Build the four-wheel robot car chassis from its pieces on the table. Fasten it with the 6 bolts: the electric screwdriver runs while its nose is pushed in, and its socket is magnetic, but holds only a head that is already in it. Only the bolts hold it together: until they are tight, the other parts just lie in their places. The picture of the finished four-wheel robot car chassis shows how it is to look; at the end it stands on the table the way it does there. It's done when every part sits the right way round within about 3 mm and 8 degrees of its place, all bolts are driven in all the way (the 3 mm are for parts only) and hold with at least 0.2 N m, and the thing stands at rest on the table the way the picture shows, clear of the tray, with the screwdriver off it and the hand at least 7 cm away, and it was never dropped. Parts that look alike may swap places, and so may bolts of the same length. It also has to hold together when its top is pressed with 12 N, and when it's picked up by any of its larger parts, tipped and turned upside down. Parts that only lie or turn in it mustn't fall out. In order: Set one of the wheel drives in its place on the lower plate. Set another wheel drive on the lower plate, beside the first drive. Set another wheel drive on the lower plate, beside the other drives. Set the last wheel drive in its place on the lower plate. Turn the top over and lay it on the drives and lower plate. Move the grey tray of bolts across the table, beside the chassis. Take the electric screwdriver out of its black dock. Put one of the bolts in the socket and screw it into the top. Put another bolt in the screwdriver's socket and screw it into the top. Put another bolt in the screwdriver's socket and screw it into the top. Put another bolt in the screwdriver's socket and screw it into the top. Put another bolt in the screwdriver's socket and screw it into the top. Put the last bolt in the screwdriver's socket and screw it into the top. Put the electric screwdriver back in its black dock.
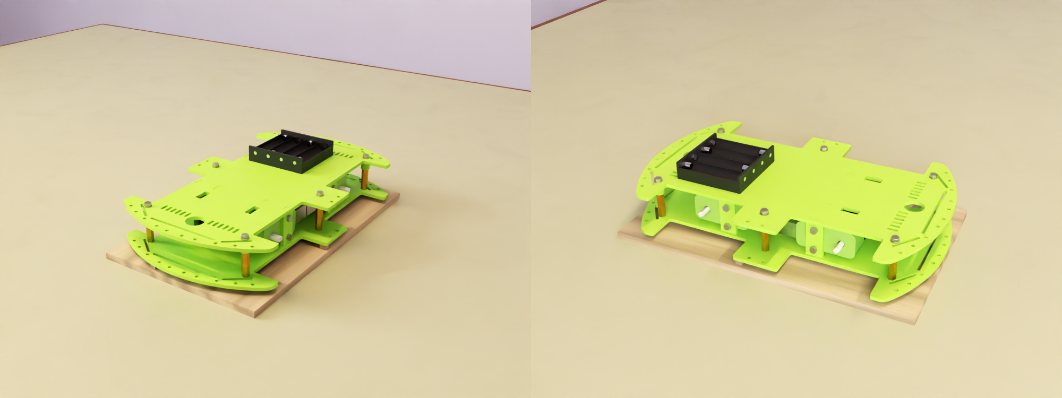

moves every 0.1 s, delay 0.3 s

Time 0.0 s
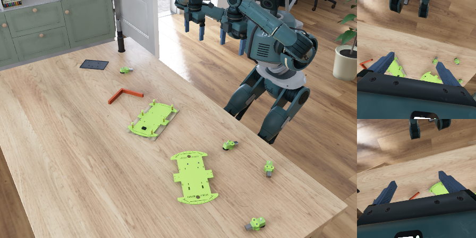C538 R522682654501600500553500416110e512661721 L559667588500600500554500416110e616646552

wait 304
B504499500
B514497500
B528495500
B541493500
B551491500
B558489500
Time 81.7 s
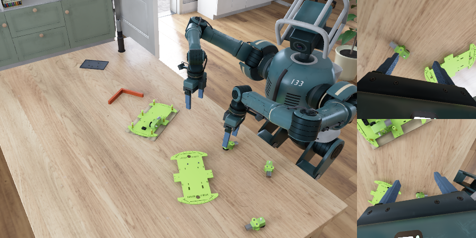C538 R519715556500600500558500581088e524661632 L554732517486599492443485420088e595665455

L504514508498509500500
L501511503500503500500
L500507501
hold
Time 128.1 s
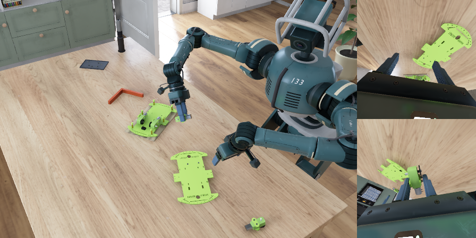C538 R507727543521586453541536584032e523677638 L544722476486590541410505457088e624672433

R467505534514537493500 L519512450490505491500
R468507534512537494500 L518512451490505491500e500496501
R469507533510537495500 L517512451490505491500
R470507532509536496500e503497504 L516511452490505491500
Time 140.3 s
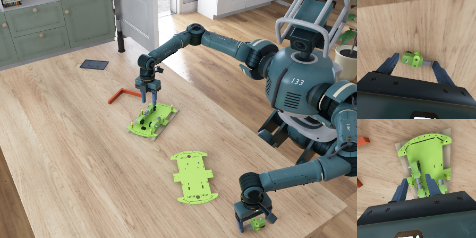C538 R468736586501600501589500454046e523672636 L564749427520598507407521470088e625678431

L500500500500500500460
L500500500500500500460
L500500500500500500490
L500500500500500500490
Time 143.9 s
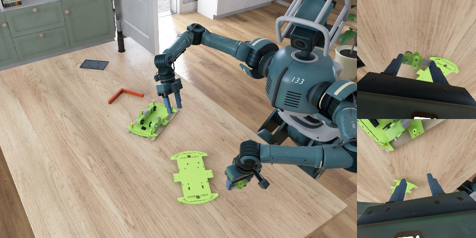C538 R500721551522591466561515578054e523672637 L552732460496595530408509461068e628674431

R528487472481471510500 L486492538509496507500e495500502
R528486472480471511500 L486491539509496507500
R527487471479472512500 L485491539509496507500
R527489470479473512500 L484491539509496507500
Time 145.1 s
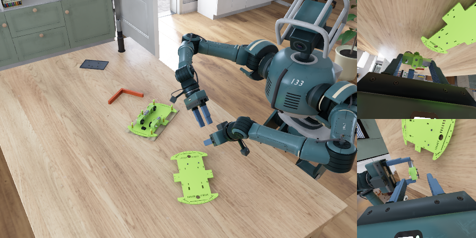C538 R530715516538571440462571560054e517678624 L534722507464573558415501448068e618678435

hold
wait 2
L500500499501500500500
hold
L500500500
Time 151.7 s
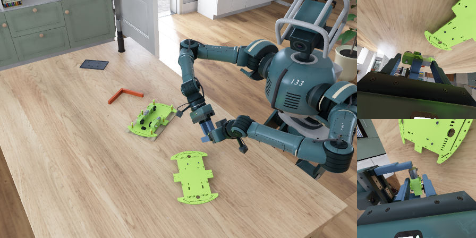C538 R535725508538570440463571559032e515682616 L533722511462570560416501446081e616678435

R500499500
L502496496
R499498501 L505490492499500500500
R497497503 L511483485
R495496507500500501500 L516479478498501499500
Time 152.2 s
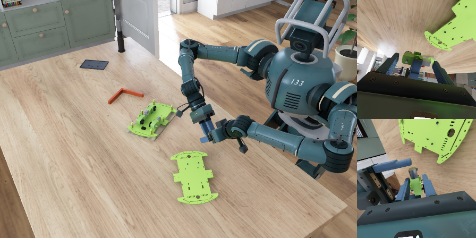C538 R535725508538570440463571559032e515682616 L533722510462570560416501446088e616678435

R490497514501499504500 L522483471493503498500
R482500524503497508500 L528489468487505497500
R475504533504495511500 L533495466483507495500
R472508539505494513500 L536500463481509494500
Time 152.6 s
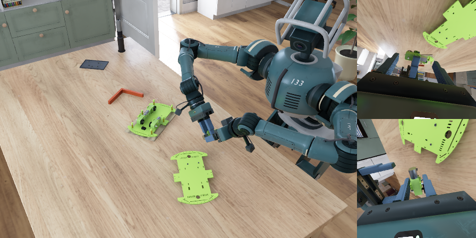C538 R534724511538571440462571559032e515682618 L539714503463572558415500447088e622676433

R470511541506493514500 L537504462480510493500
R469510542507493514500e509495523 L537505461480510492500
R467509543508493514500 L537504461480510491500
R467508544508493514500 L537503461480511491500
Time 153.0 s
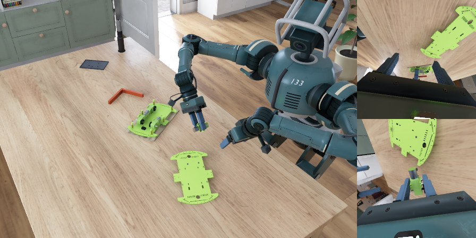C538 R523726525529580447446559560032e518680627 L553713487474587542410493458088e633670431

R468509544508492513500 L537502462481511490500e517491500
R468509544508492513500 L536501464483510490500
R468508544508492513500 L529500471486508492500
R468507544509492513500 L520501480490506494500
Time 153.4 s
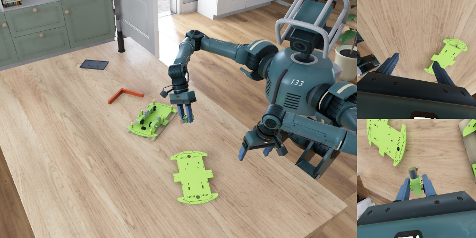C538 R510730544517590459430540559032e522679637 L568714471489598518404494474088e641667430

R468507543509492512500 L511501489495503496500
R468507541509492512500 L504501496498501498500
R472511536509493510500
R478515529507494507500e505500507
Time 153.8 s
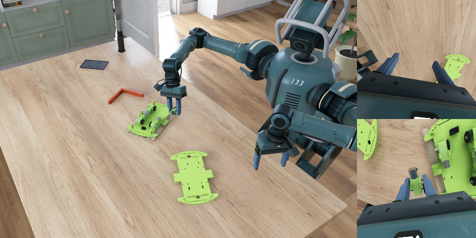C538 R496733563503596472417518553032e527680645 L579714460499600501401500485088e648666429

R486520519505497504500
R494522509502499503500
R499520503
R500513500
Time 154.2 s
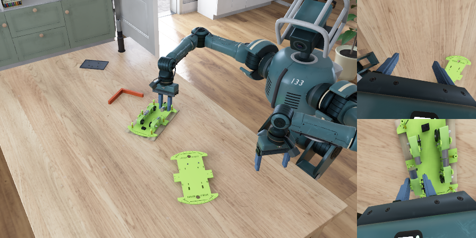C538 R485738578494598483411502546032e530681649 L579714460500600500401500485088e648665429

R500506499
hold
R500500500
R500500500
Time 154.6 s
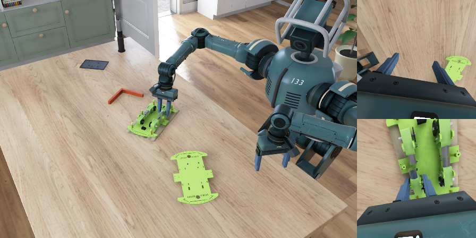C538 R485746579492598484411500546032e530683650 L579714460500600500401500485088e648665429

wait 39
R500501500
R499503500
R499505499
R499504498
R499502498
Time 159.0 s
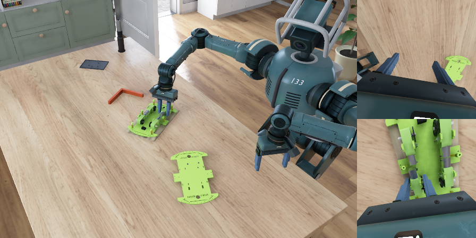C538 R485746579492598484411500546032e530683649 L579714460500600500401500485088e648665429

R499501500
R499502501
R499502501500500499500
R498502501
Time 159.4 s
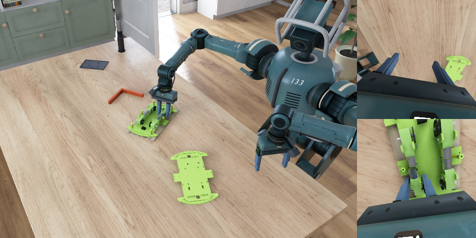C538 R484748578492598484411500546032e529683649 L579714460500600500401500485088e648665429

R498502501
R498502501
R498501501
hold
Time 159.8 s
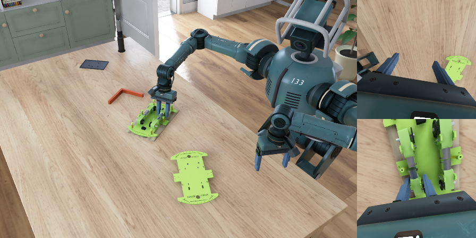C538 R484748579493598484411501546032e529683648 L579714460500600500401500485088e648665429

R499501501500500501500
R500501501
R501501502
R501501502503500499500
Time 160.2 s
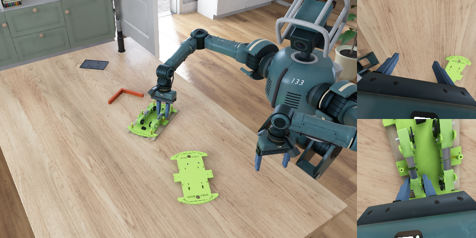C538 R484748579493598484411501545032e529683648 L579714460500600500401500485088e648665429

R501501501508500496500
R500502500511500495500
R500503500510500495500
R500503500507500496500
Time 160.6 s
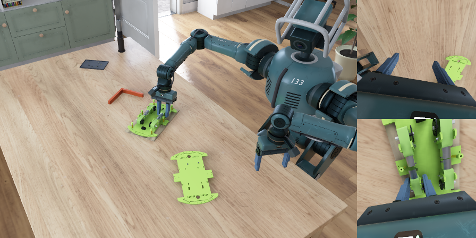C538 R484748579494599486411501546032e529683648 L579714460500600500401500485088e648665429

R500504500
R500504500
R500504500500500500500
hold
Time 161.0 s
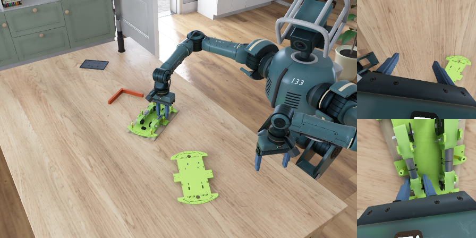C538 R484749579501600499411501546032e524682641 L579714460500600500401500485088e648665429

hold
hold
hold
hold
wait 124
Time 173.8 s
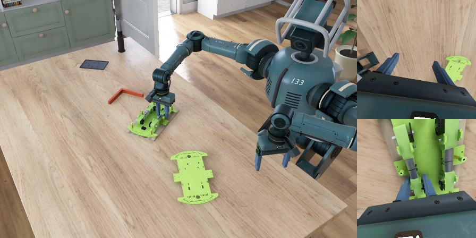C538 R484749579501600499411501546032e524682640 L579714460500600500401500485088e648665429

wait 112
R500504500500500500514
hold
hold
hold
L500500500500500500522
R499498500 L496502502
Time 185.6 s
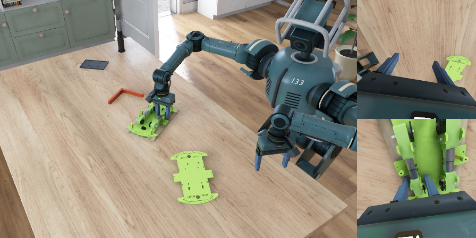C538 R484749579501600500411501546044e524682640 L579714460500600500401500485088e648665429

R499492501 L489504505
R499481500 L477507510501501500500
R499470500 L466510515
R499471500e502489501 L458512518502500500500
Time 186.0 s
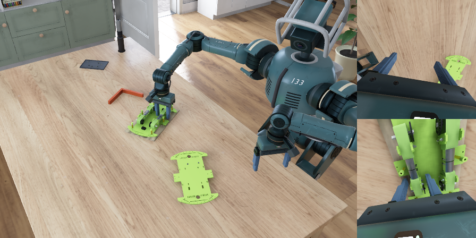C538 R484749579501600500411501546046e524682640 L578715460500600500401500485102e647665429

R500479500 L455514520502500500500e454499512
R500488500 L453515520502500501500
R500495499 L453516521
L453518522502501501500
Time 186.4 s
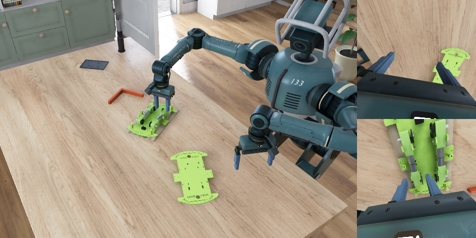C538 R483738579500600499411500546046e525679641 L563719467501600503401501486110e633665432

L452517522502501501500
L453516521502500501500
L453515520502500501500
L454516520
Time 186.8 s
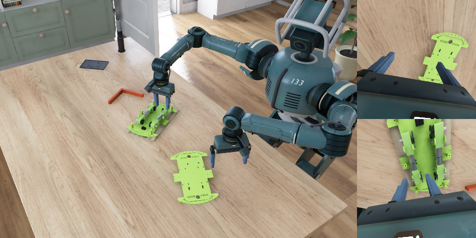C538 R483736579500600499411501546046e525677641 L543726476501600505401501487110e613666440

L454517520502501501500
L461519517
L471521512501500501500
L484519506
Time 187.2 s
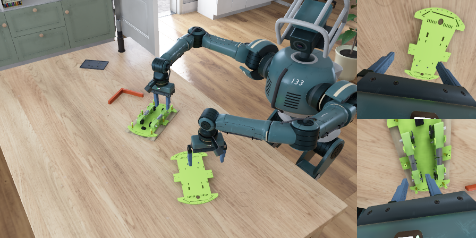C538 R483736579500600500411501546046e525677641 L524733485501600508401502487110e596672452

L493515502
L498509500
L500504500
hold
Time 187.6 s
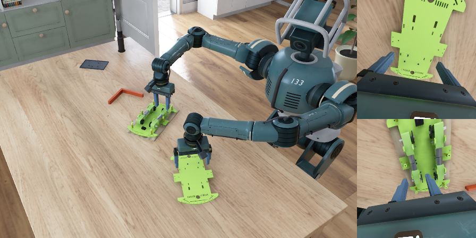C538 R483736579500600500411501546046e525677641 L513741490500600509401501487110e586679464

hold
hold
hold
hold
hold
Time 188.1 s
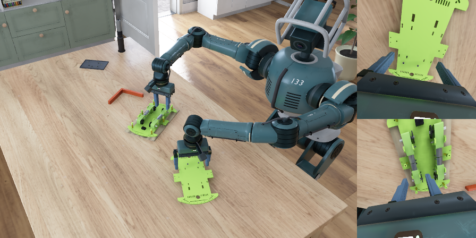C538 R483736579501600499411501546046e525677641 L513743490500600509401501487110e585680464

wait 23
L500501500
L500503501
L501505502
L501507503
L500509503500500501500
L500511503
L501511502
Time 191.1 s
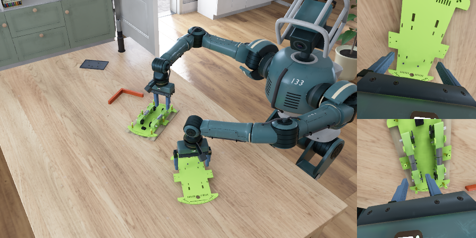C538 R483736579500600499411501546046e525677641 L514744491500600509401501487110e585680464

L500510501
L500508500
L500505500
L500502500
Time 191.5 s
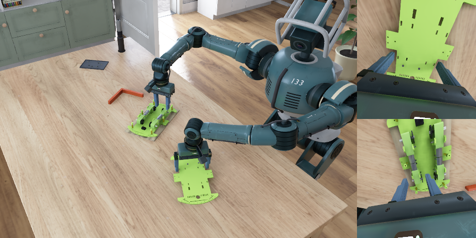C538 R483736579500600499411501546046e525677641 L514748492499600509401500487110e585682464

hold
L500500500500500500460
L500500500500500500460
L500500500500500500460
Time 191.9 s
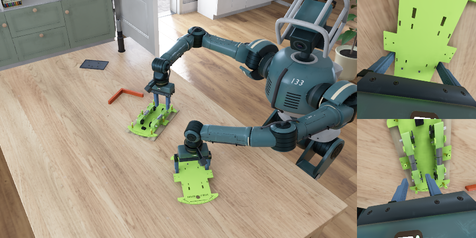C538 R483736579500600499411501546046e525677641 L514750492499600509401500487110e585684464

L500500500500500500490
L500500500500500500490
L500500500500500500490
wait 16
R500500500500500500538
R502498498498501499500 L499495500
R505495494495503497500 L499488500
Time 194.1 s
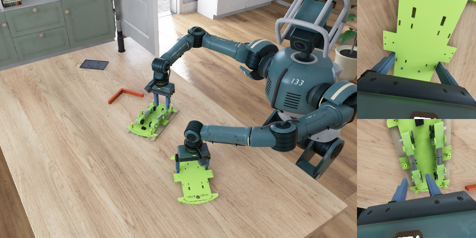C538 R483736579500600499411501546046e525677641 L514751492499600509401500487102e585684464

R510491487491507493500 L500474499
R515486480487512489500 L501460499
R518482476485514486500 L501452499501499500500
R520481475484514485500 L501451501502498501500
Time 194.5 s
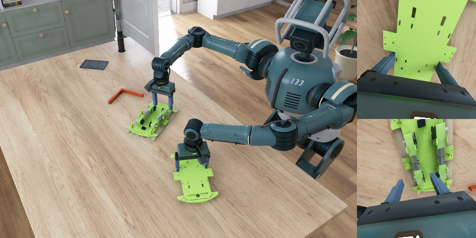C538 R485735577504600494413506548073e525677641 L514747492499600509401500487102e585683464

R521481475484514484500 L502449502505497502500
R521480475484514482500 L504444504507495503500
R519479474485514481500 L506444505509493504500
R518478474486513480500 L506448505510493505500
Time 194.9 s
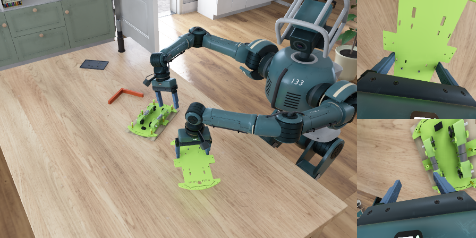C538 R493727567519593470428534560084e526678643 L514727492497599511401499485102e587674463

R519479475486512480500 L506451504510493505500
R520480475486511479500 L507451503510493504500
R520480475487510478500 L508456504512492504500
R519478475488509477500 L508467504515491505500
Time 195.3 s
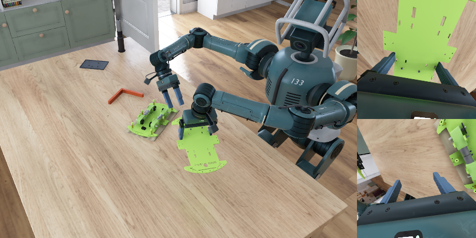C538 R501718555535576446454564561084e526680644 L516704494489597524403496475102e592664459

R518477475488508477500 L509481504518489506500
R517477476489507476500 L511491506521488506500e528513471
R518476476489506475500 L512495507524488505500
R517475477489505476500 L513496507524489505500
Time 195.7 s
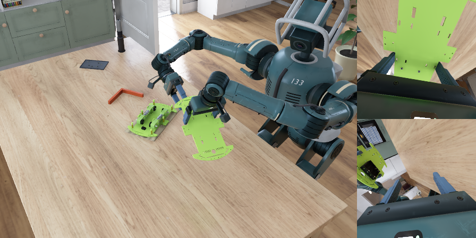C538 R509709544546551427487585551084e527683645 L520688495479589540408495462102e599660453

R518477477489504477500e497505495 L513496506525489504500
R518480477490503478500 L513496506525490503500
R519485474493501483500 L513496506526491503500
R521491470496500490500 L514496506527492502500
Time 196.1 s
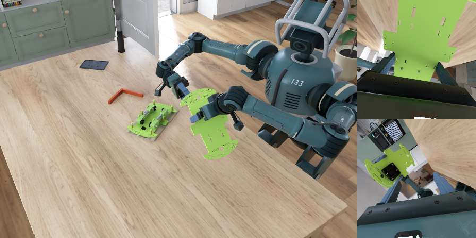C538 R516698534552520417522591536084e526686644 L525685498464569562416505446102e611667441

R524496467498500495500 L514502505528493502500
R524499467 L514511504527494502500
R519500473 L514523504526495501500
R513500481 L513531503525497501500
